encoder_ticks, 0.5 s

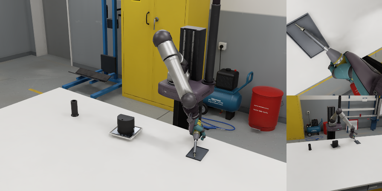R joints -10 51 36 103 -11 43 111, 328 344 34, -49 67 -56, 9 -60 -80, 0, tips 35 62 104, 20 35 73, 6 36 75, -9 28 70, -20 27 69. Torso joints 629. Base. Camera 1727 956 880, -74 -55 -38, -60 80 1
1936,2623,2462,3219,1926,2539,3309,0,35,62,104,20,35,73,6,36,75,-9,28,70,-20,27,69,629,0,0,2048

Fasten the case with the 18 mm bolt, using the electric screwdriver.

1929,2625,2458,3210,1924,2543,3313,0,34,73,98,21,44,54,6,43,51,-10,39,50,-23,41,46,629,0,0,2048
